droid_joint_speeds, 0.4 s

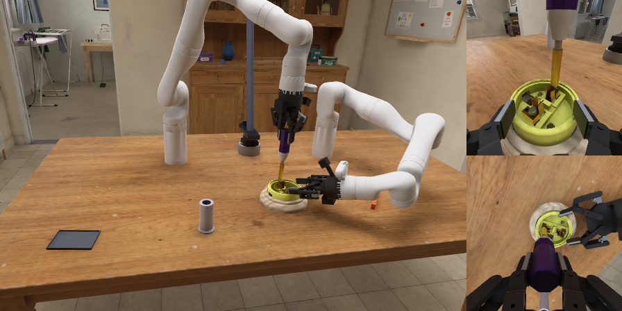R joints 37 28 -12 85 7 68 69, 400 10 228, 0 -1 -100, 87 50 -1, 32. L joints -22 97 -72 68 11 78 107, 455 45 69, -62 -74 -24, -77 64 0, 76. Camera 1357 -371 578, -90 20 -39, 20 98 4

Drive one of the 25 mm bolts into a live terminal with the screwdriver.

[0.00, 0.01, 0.00, 0.00, 0.00, -0.01, 0.00, 0.74, 0.00, 0.00, 0.00, 0.00, 0.00, 0.00, 0.00, 0.11]
